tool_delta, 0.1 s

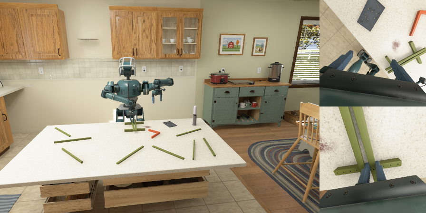R -296 767 2013, 0 100 0, -98 0 -21, 17. L -27 559 2080, 0 100 1, -66 0 -75, 110. Base. Camera 1568, 0 29 96, 100 0 0

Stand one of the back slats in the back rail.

R500500500500500500515 L500500500 B500500500
